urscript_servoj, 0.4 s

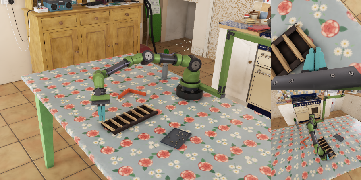R joints 20 75 38 36 -29 78 82, 642 0 37, 19 46 -86, 92 -38 0, 6. Camera 1245 1129 814, -53 -73 -43, -82 58 2
servoj([0.3561, 1.3037, 0.6552, 0.6273, -0.5142, 1.3651, 1.4281])
rq_move(238)

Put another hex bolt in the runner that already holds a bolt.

servoj([0.3566, 1.3070, 0.6544, 0.6299, -0.5122, 1.3582, 1.4289])
rq_move(255)
